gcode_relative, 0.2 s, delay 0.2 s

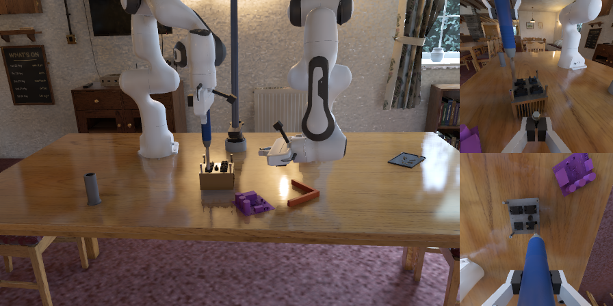R 438 -55 263, -1 0 -100, 100 0 -1, 32. L 396 137 128, -18 -98 -12, -98 18 0, 3. Camera 1678 177 585, -93 -12 -34, -11 99 -4

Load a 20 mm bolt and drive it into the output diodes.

T1 G91 G1 X0.4 Y-0.1 Z18.1 A0.0 B0.0 C0.0 S0.0
T2 G91 G1 X0.0 Y0.0 Z0.0 A0.0 B0.0 C0.0 S0.0
